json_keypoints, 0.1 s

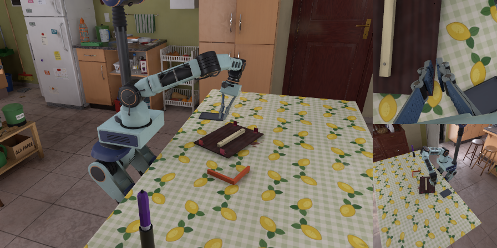R 375 324 83, -19 -28 -94, -98 8 17, 10. Base. Camera 677 -1083 726, -31 85 -43, 94 33 -3
{"arm": {"points": [398.0, 357.8, 196.2, 390.0, 322.7, 80.8, 360.5, 325.1, 86.0]}, "base": [0.0, 0.0, 0.000]}

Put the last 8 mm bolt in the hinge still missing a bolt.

{"arm": {"points": [403.2, 369.0, 196.1, 385.0, 338.0, 80.6, 357.4, 348.5, 86.1]}, "base": [0.1, 0.1, 0.000]}
